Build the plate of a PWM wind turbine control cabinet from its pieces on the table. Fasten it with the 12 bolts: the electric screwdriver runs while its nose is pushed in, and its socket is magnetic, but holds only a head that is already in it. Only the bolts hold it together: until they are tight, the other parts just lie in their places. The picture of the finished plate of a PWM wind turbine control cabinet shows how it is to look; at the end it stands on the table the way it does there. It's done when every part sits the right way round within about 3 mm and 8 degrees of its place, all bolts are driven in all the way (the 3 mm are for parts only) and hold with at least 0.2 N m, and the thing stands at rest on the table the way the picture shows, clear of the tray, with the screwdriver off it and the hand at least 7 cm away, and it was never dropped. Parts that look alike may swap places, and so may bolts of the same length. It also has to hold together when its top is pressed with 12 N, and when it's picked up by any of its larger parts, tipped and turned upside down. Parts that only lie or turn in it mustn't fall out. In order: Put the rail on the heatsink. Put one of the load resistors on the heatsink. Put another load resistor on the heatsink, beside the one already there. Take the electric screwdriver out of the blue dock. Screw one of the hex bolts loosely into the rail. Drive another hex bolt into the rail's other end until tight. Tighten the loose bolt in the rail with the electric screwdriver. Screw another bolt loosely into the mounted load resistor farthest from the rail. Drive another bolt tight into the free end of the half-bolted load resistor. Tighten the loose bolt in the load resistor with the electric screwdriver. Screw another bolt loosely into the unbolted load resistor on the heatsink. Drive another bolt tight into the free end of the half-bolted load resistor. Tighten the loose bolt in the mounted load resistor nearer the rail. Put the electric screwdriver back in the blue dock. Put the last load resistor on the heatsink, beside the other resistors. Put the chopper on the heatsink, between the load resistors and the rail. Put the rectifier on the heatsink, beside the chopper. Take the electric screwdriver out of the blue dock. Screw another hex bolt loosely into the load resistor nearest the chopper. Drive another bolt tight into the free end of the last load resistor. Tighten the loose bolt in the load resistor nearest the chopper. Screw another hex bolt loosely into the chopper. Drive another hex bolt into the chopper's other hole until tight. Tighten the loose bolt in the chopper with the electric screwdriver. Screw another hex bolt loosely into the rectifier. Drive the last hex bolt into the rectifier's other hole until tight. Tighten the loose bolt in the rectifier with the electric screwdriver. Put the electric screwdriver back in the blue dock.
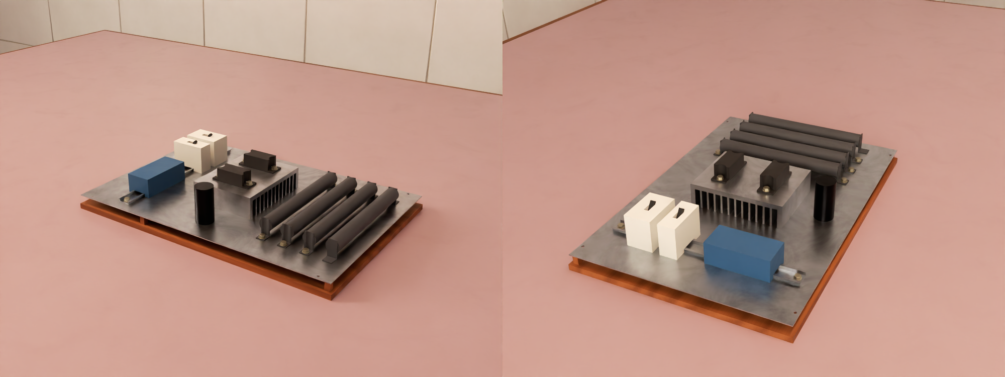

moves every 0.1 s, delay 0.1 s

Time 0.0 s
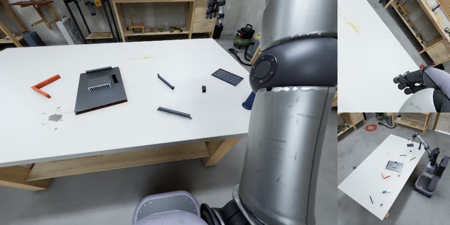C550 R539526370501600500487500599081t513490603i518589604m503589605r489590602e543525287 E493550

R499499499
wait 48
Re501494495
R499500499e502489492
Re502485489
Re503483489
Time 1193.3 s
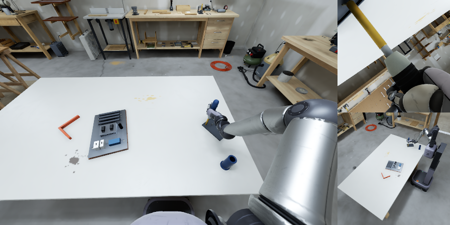C550 R571632369549508587413517547000t514554598i517561605m504533602r489549602e581555288 E500550

R494499503500475500500
R493499503500474500500
R493499503500474500500t502517489
R492499502500474500500
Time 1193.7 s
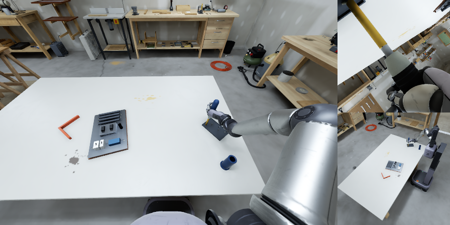C550 R569631370524508597404517523000t514554599i517561605m504533602r489549602e584556286 E500550

R492500501500474499500
R492500501499478499500
R494500500499484499500
R496500500499491500500
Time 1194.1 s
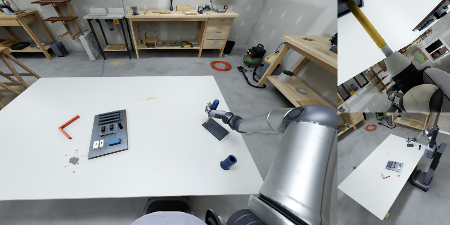C550 R566631371498508600402517497000t514554598i517561605m504533602r489549602e583559288 E500550

R498499499
R499497499500498500500
R499495499
hold
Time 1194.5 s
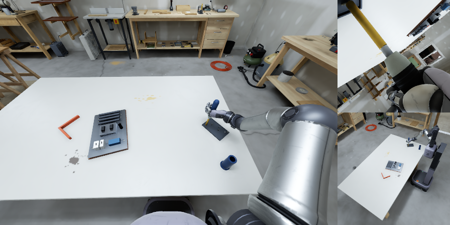C550 R565632371492509599402517491000t514554598i517561605m504533602r489549602e582559289 E500550

R498495500
R499496499500503500500
R501497499500507500500
R503497499500513500500
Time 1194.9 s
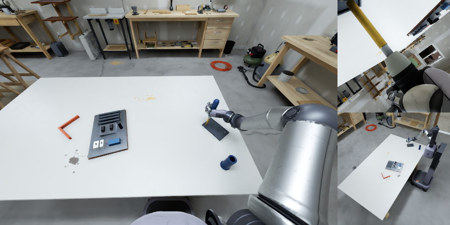C550 R565631371494509599402517492000t514554598i517561605m504533602r489549602e582559289 E500550

R505498498500519500500
R506498498500522500500
R506499496499524499500
R505498496499524499500e506495493
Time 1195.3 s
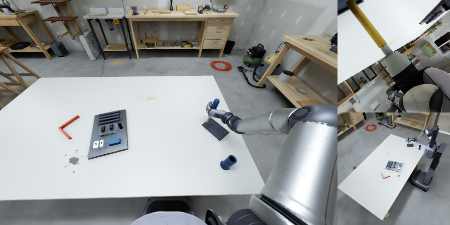C550 R568630371513508599402517512000t514554598i517561605m504533602r489549602e584557287 E500550

R505499494499525500500
R505499494499524500500
R504499493499523500500
R503499494499519500500
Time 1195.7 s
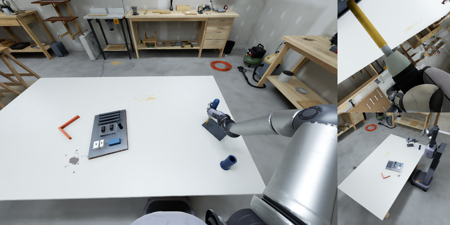C550 R570631369539508592409517537000t514554598i517561605m504533602r489549602e585556285 E500550

R502499495499514500500
R501500497499509500500
R500500498
R499501499500502500500
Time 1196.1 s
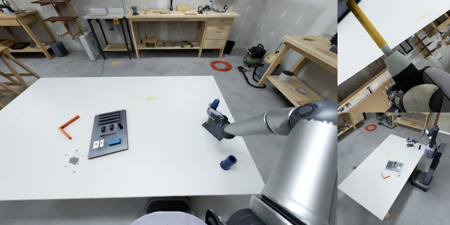C550 R572631368553509585416518551000t514554598i517561605m504533602r489549602e583555287 E500550

R498502499
R498502499
R499502499500499500500
R500501501500497500500
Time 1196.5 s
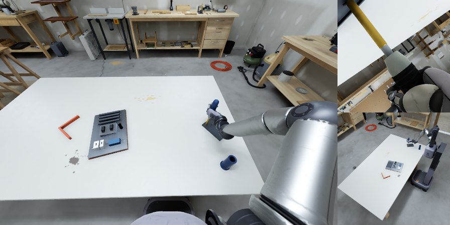C550 R572632368554508584416518552000t514554598i517561605m504533602r489549602e582555287 E500550

R500500504500493500500
R501500508500487500500t502516490
R502500511500481500500
R503499513500477500500
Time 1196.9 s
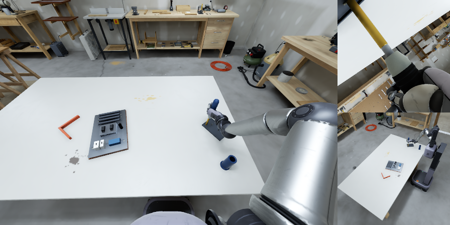C550 R572632370546508589412517544000t514554598i517561605m504533602r489549602e583556287 E500550

R504499513500475500500
R503499513500475500500
R503499512500475499500
R502499512500475499500
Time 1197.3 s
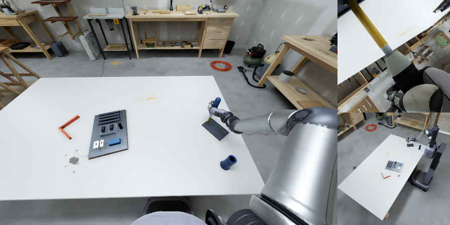C550 R572632375521508597403517519000t514554599i517561605m504533601r489549602e585559287 E500550

R502499512500476499500
R502500511499481500500
R502500510499487500500
R502500510
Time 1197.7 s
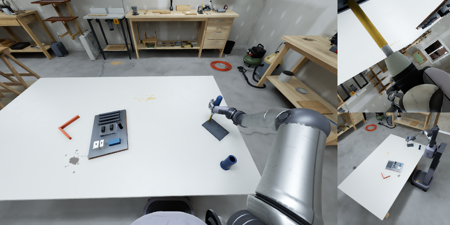C550 R572632379497508600402517495000t514554599i517561605m504533601r489549602e582564290 E500550

R503499509
R505499508
R506499506
R506499505
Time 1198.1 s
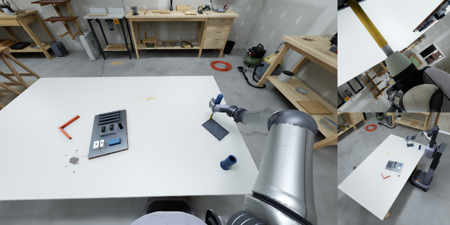C550 R574632382493509599402517491000t514554599i517561605m504532601r489549602e581568293 E500550

R505500504
R504500503
R502500502
hold
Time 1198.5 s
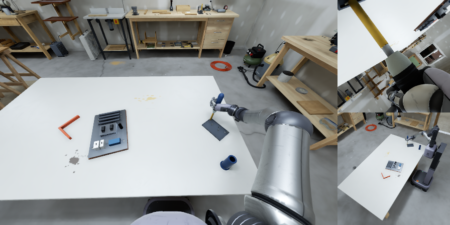C550 R576632383493509599402517491000t514554599i517561605m504532601r489549602e580570293 E500550

hold
hold
hold
hold
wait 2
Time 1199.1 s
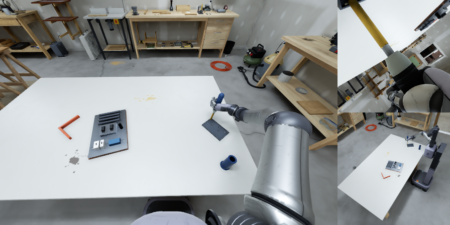C550 R576632383493509599402517491000t514554599i517561605m504532601r489549602e580570293 E500550

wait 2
R500499500t502517489
R499498500
R499496500
R498494499
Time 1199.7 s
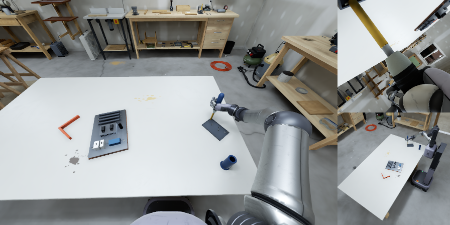C550 R576632383493509599402517491000t514554598i517561605m504532601r489549602e580570293 E500550

R497491498
R497488497
R497489496501499499500
hold
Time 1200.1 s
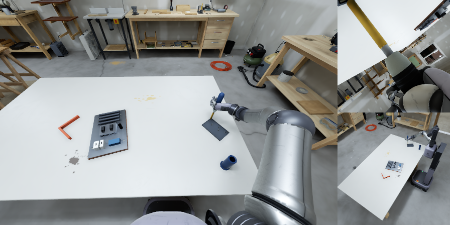C550 R575630383493509599402517491000t514554598i517561605m504532601r489549602e580568292 E500550

R498496497500498498500
R497499495499495496500
R494501492498491494500
R491502488497487491500
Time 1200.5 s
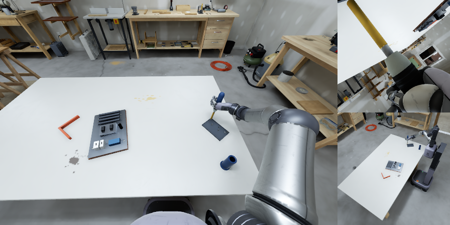C550 R575629382491508599402519489000t514554598i517561605m504532601r489549602e580567292 E500550

R489503485497484488500e496496502
R488504483497482486500
R489504483497481485500
R489504483497480485500
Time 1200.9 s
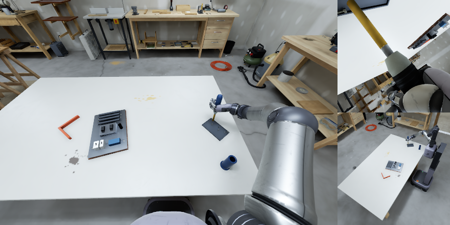C550 R572630378477513596408530474000t514554598i517561605m504532601r489549602e579565293 E500550

R489504483496479485500
R489504483496480485500
R488503483496480485500
R488503483496480485500
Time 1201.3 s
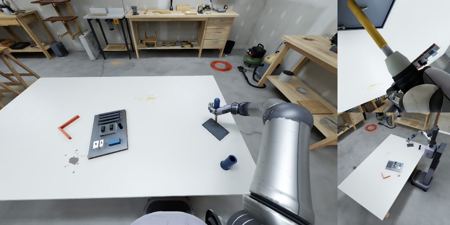C550 R568632373459521589422543453000t514554598i517561605m504532601r489549602e575563295 E500550

R487503484496480485500
R487504484497480485500
R487504484497480485500
R487504483499480485500
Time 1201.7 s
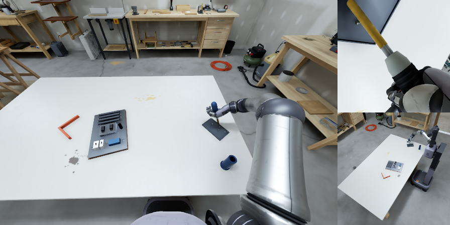C550 R564634368445532577442552437000t514554598i517561605m504532601r489549602e570561297 E500550

R486504482500479485500t501516490
R485504482503479485500
R485504482505480486500
R486504483506480486500t502517489
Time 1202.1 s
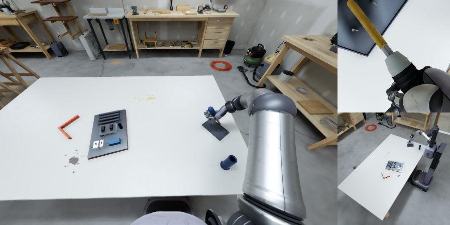C550 R560636362435542563467559427000t514554599i517561605m504532601r489549602e564558299 E500550

R486504483507480486500
R486504484507480487500
R486504483507480487500
R486504483507479487500e482483498
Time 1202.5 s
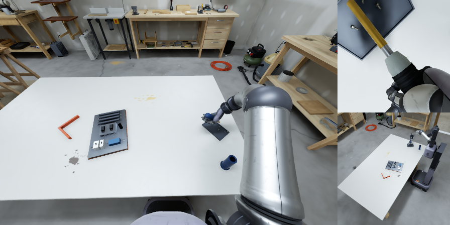C550 R555638357429548552492568427000t514554598i517561605m504533601r489549602e558553299 E500550

R486504483508479486500
R486505483508479487500
R487507484507481487500
R489509486507482488500
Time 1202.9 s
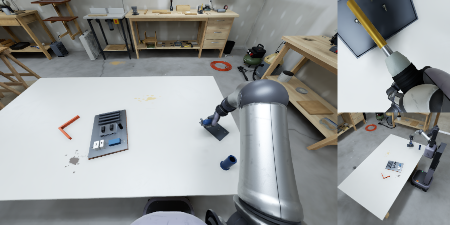C550 R551641351426554540518573435000t514554598i517561605m504533601r489549602e552549298 E500550

R491514490506485490500
R494519493506487492500
R497524495505489494500
R499526496505491495500
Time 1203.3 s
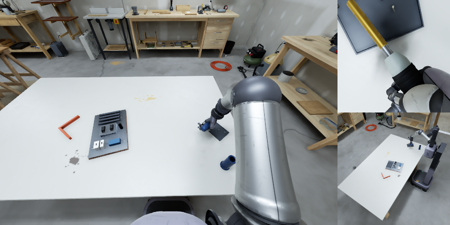C550 R548646348426560530538575445000t514554598i517561605m504533601r489549602e548548299 E500550

R500525497504492496500
R500520498504494497500
R500515499503496498500
R499508499502497498500
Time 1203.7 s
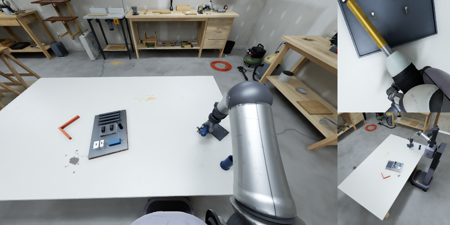C550 R548654347425561526546576453000t514554598i517561605m504533601r489549602e548552300 E500550

R499504499
hold
hold
Rt502516490
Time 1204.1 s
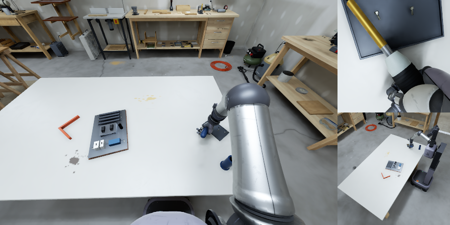C550 R548657347425562525548576456000t514554598i517561605m504533601r489549602e548554301 E500550

hold
hold
hold
Rt502517489
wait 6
R499499500
R499500501500500499500
R498501501
R498502502
R498502501501501499500t502516490
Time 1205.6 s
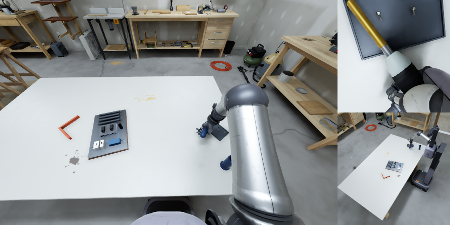C550 R547657348426562525548576456000t514554598i517561605m504533601r489549602e548554301 E500550

R499501501
R499500500
hold
Rt502517489
hold
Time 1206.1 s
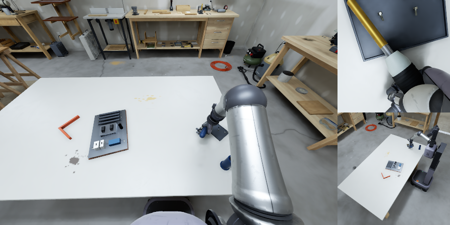C550 R547658348426562527548576456000t514554598i517561605m504533602r489549602e547555302 E500550

hold
Rm501494497
hold
R500498500
R502499501t502516490m501493496
R503499502
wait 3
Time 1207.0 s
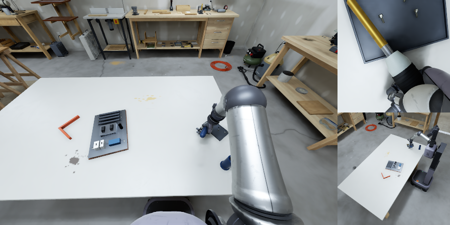C550 R548658349426562526548576456000t514554599i517561605m504533602r489549602e548556302 E500550

R500499500499499500500
Rm501493495
hold
hold
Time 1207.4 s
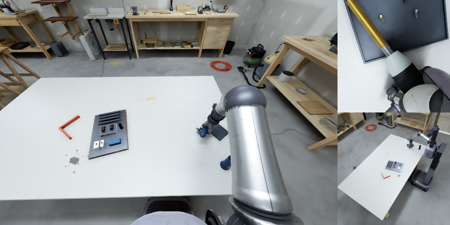C550 R548658349426562526548576456000t514554599i517561605m504533602r489549602e548556302 E500550

Rt502517489m501494497
Rm501495497
R498499499
R497499498
R496498498504502504500t502516490m501494497
R496498499508504508500
R498497501508505509500
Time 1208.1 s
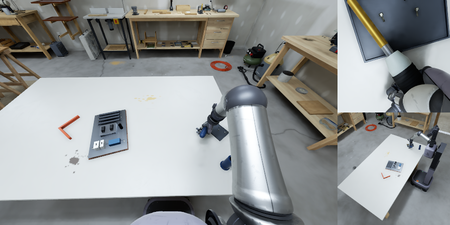C550 R548658349425560528546577457000t514554598i517561605m504533601r489549602e548555301 E500550

R501498502
R502498503503501503500t502517489
R501498501501500501500
Rm501493496
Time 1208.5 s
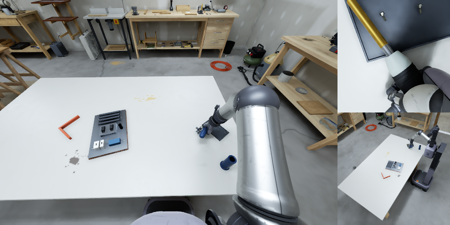C550 R548658350422553534539583460000t514554598i517561605m504533602r489549602e554555301 E500550

R500499501
Rt502516490
hold
hold
R500499500
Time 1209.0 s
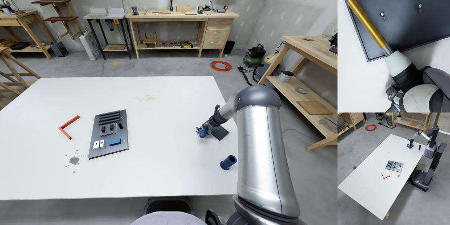C550 R548657350422553535539583460000t514554599i517561605m504533602r489549602e554555301 E500550

R499499499t502517489
R497499498501500501500
R497498498504502506500
R497497499507504510500
R500496501507504509500t502516490
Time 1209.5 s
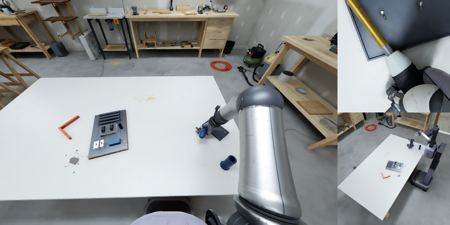C550 R547657349421549537536585462000t514554598i518561605m504533602r489549602e556554300 E500550

R502497502
hold
hold
hold
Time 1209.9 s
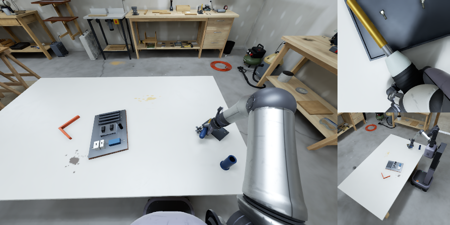C550 R547657350420542542529589465000t514554599i518561605m504533602r489549602e562555299 E500550

Rt502517489
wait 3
R499499500t502516490
R498499498
R497498498501500502500e508500497
R497497499505502507500
R498496500507504510500
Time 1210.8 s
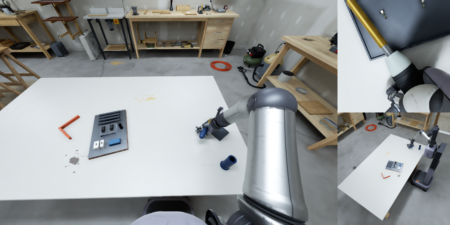C550 R547657350419542542528590466000t514554599i518561605m504533602r489549602e562555298 E500550

R501496501506504508500
R502497501
hold
Rm501493495
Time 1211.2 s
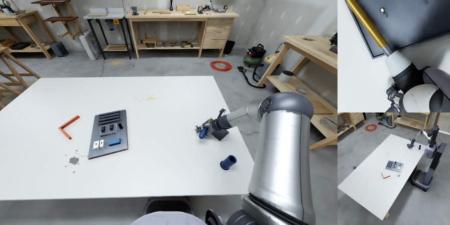C550 R547655351418531548519594471000t514554599i518561605m504533602r489549602e570556296 E500550

hold
hold
Rt502517489m501494497
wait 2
R499499500
R498499499t502516490
R497498499502501504500
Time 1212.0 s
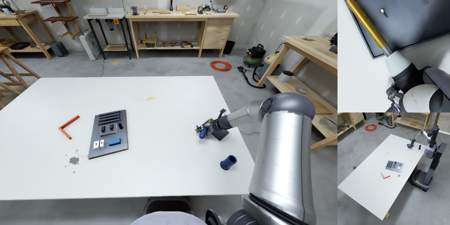C550 R547655351418531548518594471000t514554598i518561605m504533602r489549602e570556295 E500550

R497496499505503509500
R500496500506504511500
R502496501505503508500t502517489
R502497501
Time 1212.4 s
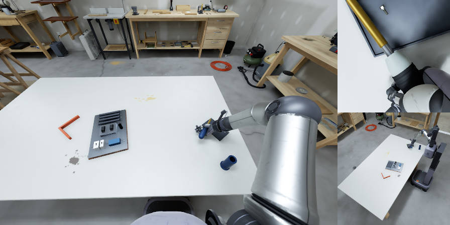C550 R547655351418523552511596474000t514554599i518561605m504533602r489549602e575558293 E500550

hold
hold
Rt502516490m501493496
hold
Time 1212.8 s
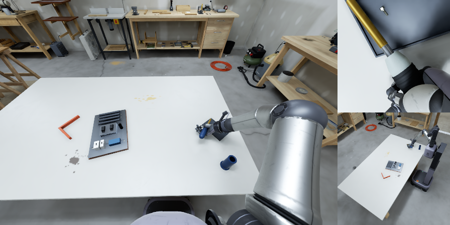C550 R548654351418519554507597477000t514554598i518561605m504533602r489549602e577559293 E500550

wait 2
Rt502517489
R499500500
R497500498
R497499498502501504500
R498496499506504510500t502516490
R501496500506504510500
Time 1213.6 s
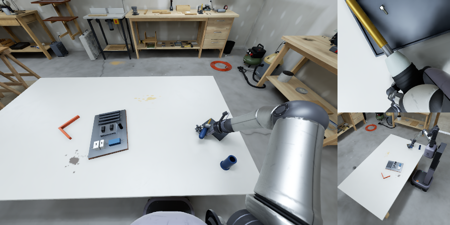C550 R547654351418516554505597478000t514554598i518561605m504533602r489549602e578559292 E500550

R503496501504503507500
R503498501
Rt502517489
hold
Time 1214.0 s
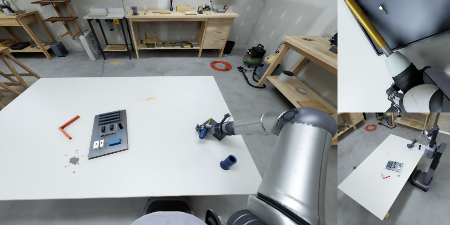C550 R548653352419507558497598483000t514554599i518561605m504533602r489549602e583562290 E500550

hold
R500499501
R500499501500500500500t502516490
hold
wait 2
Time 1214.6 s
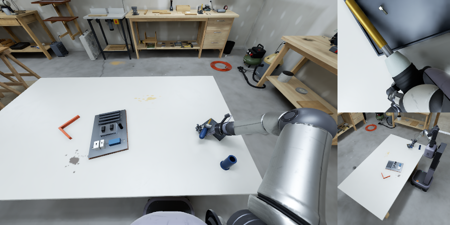C550 R548653352419507558496598483000t514554599i518561605m504533602r489549602e583563289 E500550

hold
R499499499
R497499498500500501500
R497497499503502505500
R499495499506504510500
R502495500506504510500
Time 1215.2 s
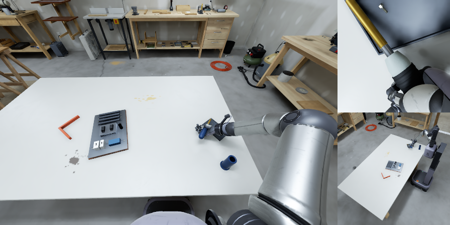C550 R547652351420504559493599485000t514554599i518561605m504533602r489549602e584563288 E500550

R503495501
R503497501
hold
hold
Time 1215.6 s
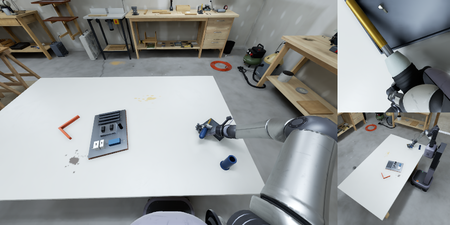C550 R548651352421495562485598490000t514554599i518561605m504533602r489549602e588566286 E500550

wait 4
R499499500t503517489
R497499499
R496499498501500502500
R497498498504502507500
